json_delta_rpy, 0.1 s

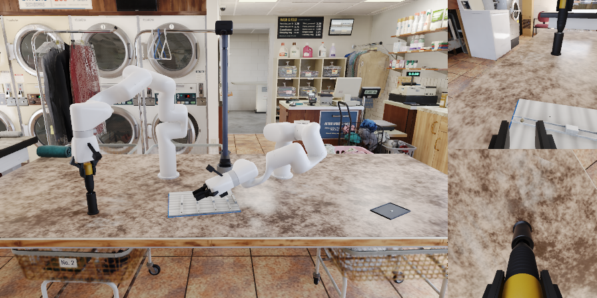R 510 -582 196, 0 -1 -100, 77 -64 1, 35. L 499 -113 81, 34 -89 -30, -93 -36 -1, 26. Camera 1715 -6 627, -96 0 -27, 0 100 0

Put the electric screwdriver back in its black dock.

{"right": {"position": {"x": 0.3, "y": -0.2, "z": -3.0}, "grip": 0.00}}
